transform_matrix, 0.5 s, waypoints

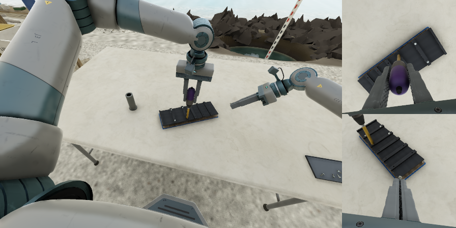R 642 -175 858, -2 71 -71, 93 -25 -27, 2. L 563 39 928, 0 1 -100, -2 100 1, 33. Base. Head 14 50. Camera 130 17 1334, 62 16 -77, 24 -97 0
right matrix: 0.364 0.931 -0.018 0.642 0.663 -0.245 0.707 -0.175 0.654 -0.269 -0.707 0.858; gripper: 0.002
left matrix: -1.000 -0.016 0.005 0.563 -0.015 1.000 0.006 0.039 -0.005 0.006 -1.000 0.928; gripper: 0.033
base: 0.000 0.000 0.000
head: 0.245 0.873

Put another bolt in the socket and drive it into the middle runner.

right matrix: 0.023 1.000 -0.012 0.675 0.584 -0.003 0.812 -0.102 0.811 -0.026 -0.584 0.865; gripper: 0.000
left matrix: -1.000 -0.014 0.011 0.564 -0.014 1.000 0.004 0.040 -0.011 0.003 -1.000 0.924; gripper: 0.000
base: 0.000 0.000 -0.001
head: 0.242 0.874
